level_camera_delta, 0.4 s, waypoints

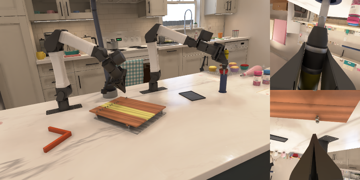R -84 326 1017, 48 79 39, -82 24 52, 0. L 540 227 1140, 89 38 -25, 27 0 96, 32. Camera 412, -2 30 95, 100 7 0

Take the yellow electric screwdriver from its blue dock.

R467503501458485484500 L498440497501500501490
